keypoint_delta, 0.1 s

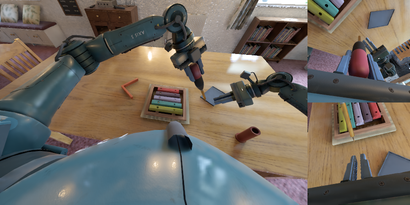R 316 404 317, -71 69 13, 18 0 98, 10. L 171 261 336, 55 82 -14, 78 -44 45, 35. Base. Camera 503, 0 80 60, 100 0 0

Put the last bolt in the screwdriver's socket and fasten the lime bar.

R493501499499500496501500504 L471494493439537484489503523 B500500500
